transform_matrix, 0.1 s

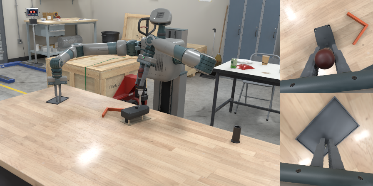R 630 -464 16, 0 0 -100, -80 60 0, 11. L 520 148 232, 30 -11 -95, -34 -94 0, 33. Camera 1917 1129 730, -78 -54 -31, -58 81 3
right matrix: -0.605 -0.797 -0.002 0.630 -0.797 0.605 0.004 -0.464 -0.002 0.004 -1.000 0.016; gripper: 0.011
left matrix: 0.891 -0.339 0.303 0.520 -0.321 -0.941 -0.107 0.148 0.321 -0.002 -0.947 0.232; gripper: 0.033

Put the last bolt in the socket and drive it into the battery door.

right matrix: -0.606 -0.796 -0.002 0.630 -0.796 0.606 0.004 -0.464 -0.002 0.004 -1.000 0.016; gripper: 0.000
left matrix: 0.891 -0.339 0.303 0.520 -0.321 -0.941 -0.107 0.148 0.321 -0.002 -0.947 0.228; gripper: 0.015
